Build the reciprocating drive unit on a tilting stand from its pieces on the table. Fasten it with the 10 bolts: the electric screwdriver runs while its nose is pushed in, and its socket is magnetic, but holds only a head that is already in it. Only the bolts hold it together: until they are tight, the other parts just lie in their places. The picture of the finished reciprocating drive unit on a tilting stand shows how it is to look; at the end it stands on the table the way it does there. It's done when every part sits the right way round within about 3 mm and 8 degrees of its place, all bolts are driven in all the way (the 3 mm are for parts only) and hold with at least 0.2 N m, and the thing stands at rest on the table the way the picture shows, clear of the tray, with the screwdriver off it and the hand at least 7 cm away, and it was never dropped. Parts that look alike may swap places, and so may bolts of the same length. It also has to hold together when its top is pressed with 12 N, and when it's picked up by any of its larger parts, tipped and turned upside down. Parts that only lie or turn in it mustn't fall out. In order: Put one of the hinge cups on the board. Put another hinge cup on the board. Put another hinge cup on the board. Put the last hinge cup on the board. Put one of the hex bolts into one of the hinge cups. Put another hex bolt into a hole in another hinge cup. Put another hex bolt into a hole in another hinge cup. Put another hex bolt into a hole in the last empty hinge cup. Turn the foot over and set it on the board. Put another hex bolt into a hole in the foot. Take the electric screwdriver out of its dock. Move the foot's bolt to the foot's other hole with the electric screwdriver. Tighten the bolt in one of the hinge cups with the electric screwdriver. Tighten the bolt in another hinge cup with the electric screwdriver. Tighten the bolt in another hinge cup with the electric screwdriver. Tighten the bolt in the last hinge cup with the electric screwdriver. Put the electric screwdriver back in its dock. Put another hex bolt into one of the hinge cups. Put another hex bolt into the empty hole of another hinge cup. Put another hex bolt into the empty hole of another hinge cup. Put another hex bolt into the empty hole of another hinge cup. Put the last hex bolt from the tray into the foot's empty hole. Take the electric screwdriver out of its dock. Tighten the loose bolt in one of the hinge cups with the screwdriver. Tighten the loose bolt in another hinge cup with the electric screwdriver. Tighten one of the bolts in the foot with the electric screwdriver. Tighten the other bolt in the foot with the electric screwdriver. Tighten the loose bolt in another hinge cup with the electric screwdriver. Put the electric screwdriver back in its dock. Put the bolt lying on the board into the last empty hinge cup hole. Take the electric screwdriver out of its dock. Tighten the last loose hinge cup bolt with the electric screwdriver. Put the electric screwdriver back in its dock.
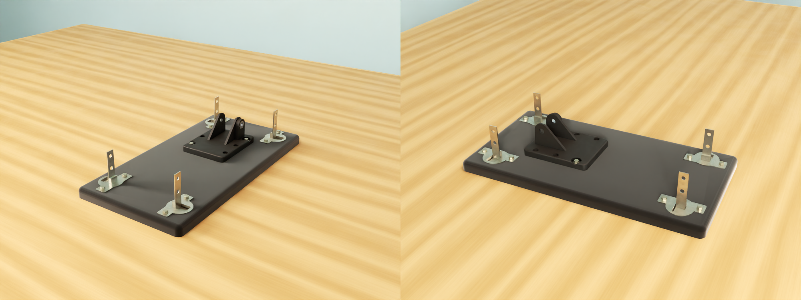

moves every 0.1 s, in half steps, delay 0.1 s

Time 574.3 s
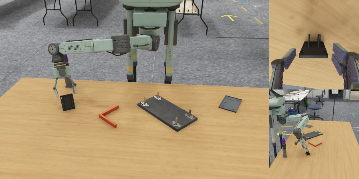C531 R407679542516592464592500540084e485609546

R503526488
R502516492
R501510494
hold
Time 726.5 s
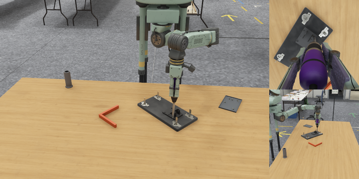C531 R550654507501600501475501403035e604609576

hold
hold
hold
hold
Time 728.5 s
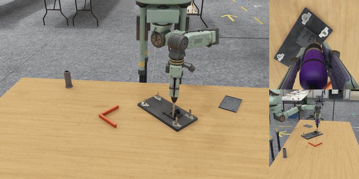C531 R550654507501600501475501403035e604609576

hold
hold
hold
hold
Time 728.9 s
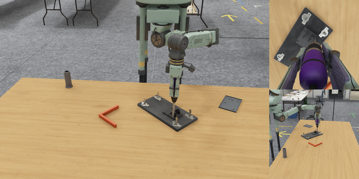C531 R550654507501600501475501403035e604609576

hold
hold
hold
hold
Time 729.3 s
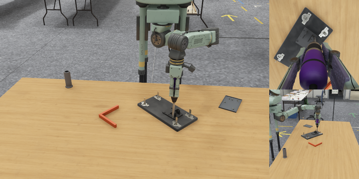C531 R550654507501600501475501403035e604609576

hold
hold
hold
hold
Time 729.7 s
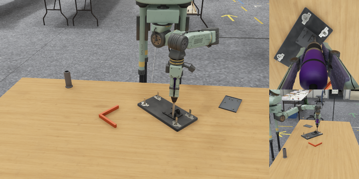C531 R550654507501600501475501403035e604609576

hold
hold
hold
hold
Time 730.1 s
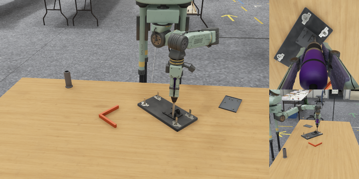C531 R550654507501600501475501403035e604609576

hold
hold
hold
hold
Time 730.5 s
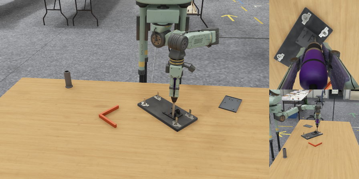C531 R550654507501600501475501403035e604609576

hold
hold
hold
hold
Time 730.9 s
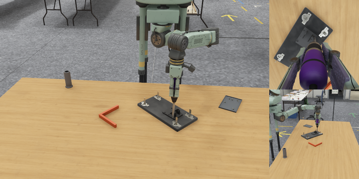C531 R550654507501600501475501403035e604609576

hold
hold
hold
hold
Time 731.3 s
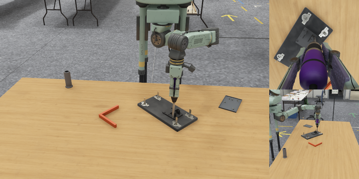C531 R550654507501600501475501403035e604609576

hold
hold
hold
hold
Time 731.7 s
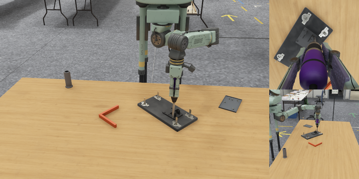C531 R550654507501600501475501403035e604609576

hold
hold
hold
hold
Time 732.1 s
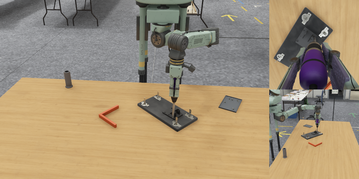C531 R550654507501600501475501403035e604609576

hold
hold
hold
hold
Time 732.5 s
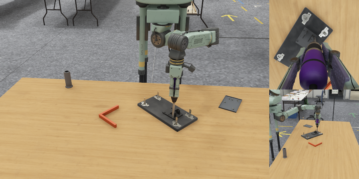C531 R550654507501600501475501403035e604609576

hold
hold
hold
hold
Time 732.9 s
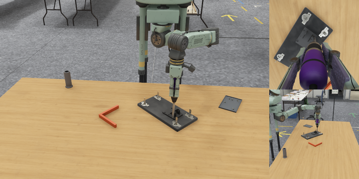C531 R550654507501600501475501403035e604609576

hold
hold
hold
hold
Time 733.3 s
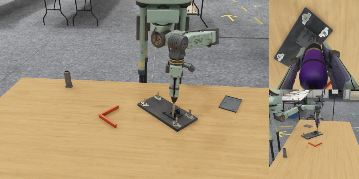C531 R550654507501600501475501403035e604609576

hold
hold
hold
hold
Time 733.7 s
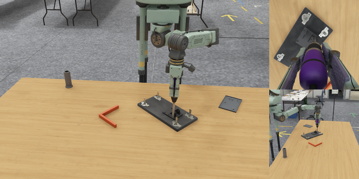C531 R550654507501600501475501403035e604609576

R500500500
hold
R502498500
hold
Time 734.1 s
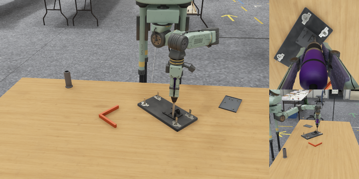C531 R550654507501600501475501403035e605609576

R502496499
hold
R500494500
hold
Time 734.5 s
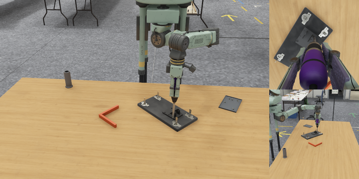C531 R550654507500600501475501403035e605609576

R500492502
R500492500
R498492500
hold
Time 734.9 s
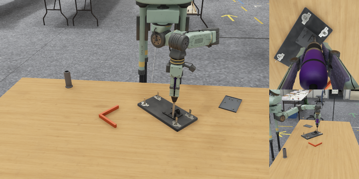C531 R550653507500600500475500403035e605609576

hold
hold
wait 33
R502496500
R502492500
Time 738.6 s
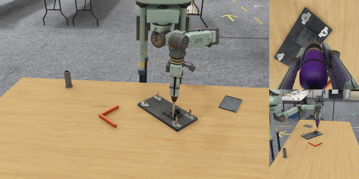C531 R550653507501600500475500403035e605609576

R500486500
R500482500
R498480501
R495480503
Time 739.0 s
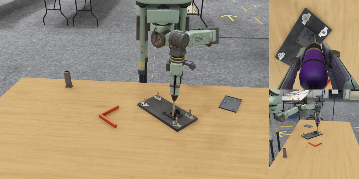C531 R550650507500600500475500403035e604608576

R493482502
R496488501
hold
hold
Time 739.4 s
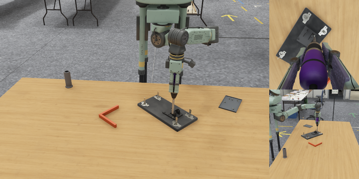C531 R549648507500600500475500403035e604607576

hold
hold
hold
hold
hold
R500496500
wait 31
R499498498
R497500487e491496494
R498504475
R498508465
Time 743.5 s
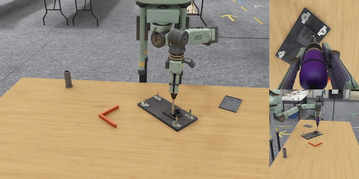C531 R549649504500600501475501403035e602607574

R498512465
R497508477
R498504491
hold
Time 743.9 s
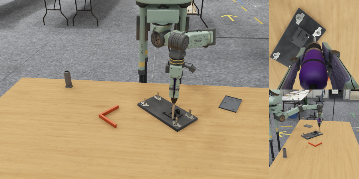C531 R548651499501600500475500403035e599608571

hold
hold
hold
R500496500
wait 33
R502498500
R516500504
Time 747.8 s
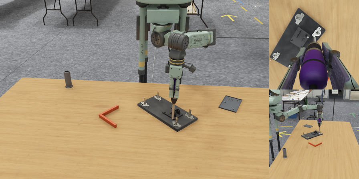C531 R548651499501600500475500403035e599608572

R529502507e519498515
R529506509
R519508507
R507512504
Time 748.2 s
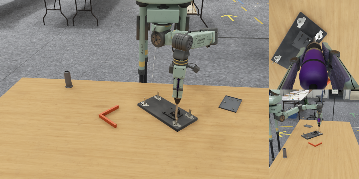C531 R553653501500600500475500403035e602609574

R502510500
R500510500
R500508500
R500504502
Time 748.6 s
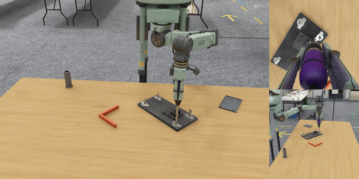C531 R553655501501600500475500403035e603610574

R500502502
hold
hold
hold
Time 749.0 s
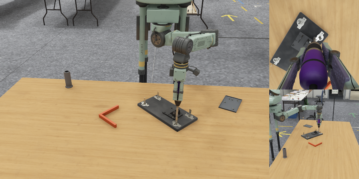C531 R553656501500600500475500403035e603611574

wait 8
R498498500
R496498499
R496498499
hold
R498496500
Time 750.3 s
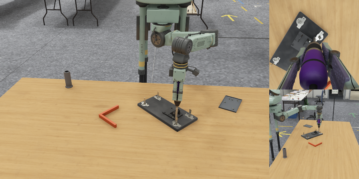C531 R553656500501600500475500403035e603611574

hold
R496496499
R496498499
R494498499
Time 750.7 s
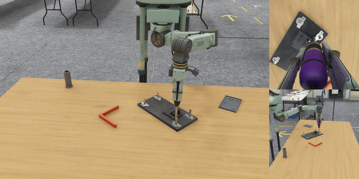C531 R552656500501600500475500403035e602611573

R496500499
R496498499
R498498500
hold
